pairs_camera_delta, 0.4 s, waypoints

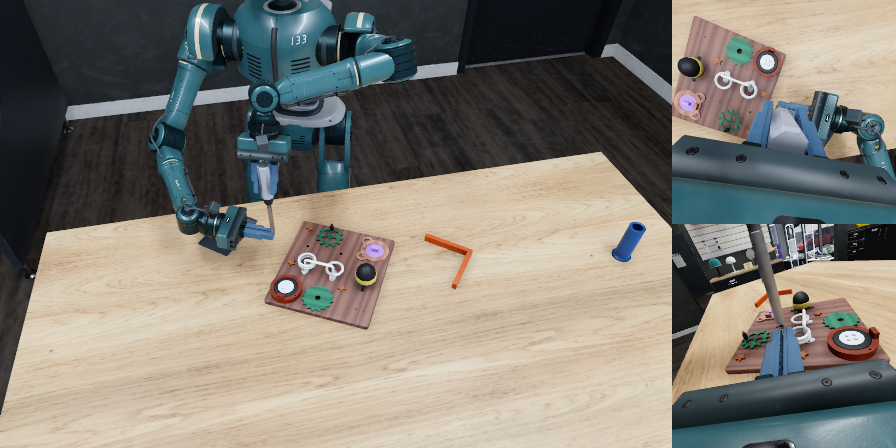R -168 26 1301, 98 18 -4, -16 71 -69, 2. L -162 -83 1174, -4 90 44, -99 -10 12, 28. Base. Camera 1044, -1 -70 -72

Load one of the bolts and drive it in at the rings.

R: position x=+0 y=+0 z=+0 grip=-2 | L: position x=+0 y=+6 z=+7 grip=-27 | base forward=+0 left=+0 turn_left=+0.0
